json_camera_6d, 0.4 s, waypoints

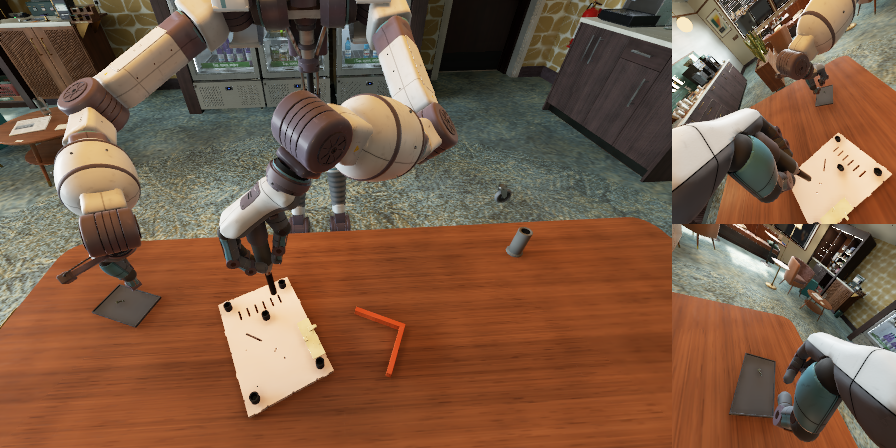R -522 144 763, 3 73 68, -80 -39 46, 6, tips 24 39 133, 26 77 136, 8 55 92. L -127 63 540, 9 75 65, 95 -27 18, 14, tips 23 -39 152, 35 -81 155, 8 -66 150. Base. Camera 1487, -2 -73 -68
{"right": {"position": [-0.522, 0.144, 0.763], "rotation": [-0.604, 0.557, -0.571, -0.797, -0.391, 0.461], "gripper": 0.006, "thumb": [0.024, 0.039, 0.133], "index": [0.026, 0.077, 0.136], "middle": [0.008, 0.055, 0.092]}, "left": {"position": [-0.127, 0.063, 0.540], "rotation": [-0.310, -0.603, 0.735, 0.946, -0.271, 0.177], "gripper": 0.014, "thumb": [0.023, -0.039, 0.152], "index": [0.035, -0.081, 0.155], "middle": [0.008, -0.066, 0.150]}, "base": [0.000, 0.000, 0.000]}

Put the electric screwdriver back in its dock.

{"right": {"position": [-0.570, 0.160, 0.787], "rotation": [-0.798, 0.424, -0.429, -0.603, -0.530, 0.597], "gripper": 0.007, "thumb": [0.024, 0.039, 0.133], "index": [0.026, 0.077, 0.136], "middle": [0.009, 0.054, 0.093]}, "left": {"position": [-0.128, 0.063, 0.540], "rotation": [-0.310, -0.603, 0.735, 0.946, -0.271, 0.177], "gripper": 0.000, "thumb": [0.026, -0.073, 0.138], "index": [0.031, -0.058, 0.148], "middle": [0.007, -0.058, 0.146]}, "base": [0.000, 0.000, 0.000]}
